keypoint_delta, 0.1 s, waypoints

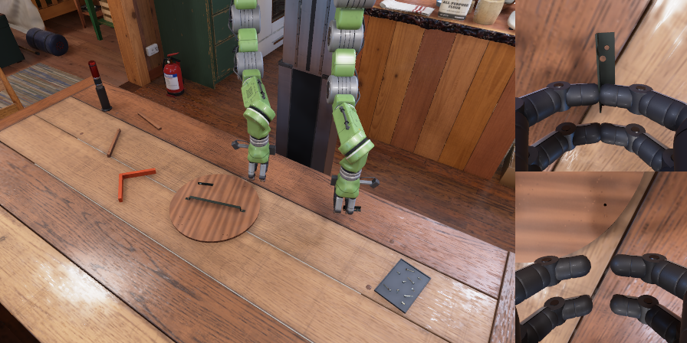R 2 868 930, 0 100 3, 15 -3 99, 14, tips 18 -15 130, 18 15 130, -18 15 130, -18 -15 130. L 264 883 787, -1 100 0, -14 0 -99, 0, tips 18 5 129, 18 -8 130, -18 -6 131, -18 6 131. Base. Camera 1710, 0 68 74, 100 0 0

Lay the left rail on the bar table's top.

R500500501500500503499500494t500500500i500500500m500500500r500500500 L499500500501500496502500505t500492495i500511494m500516490r500484490 B541392500
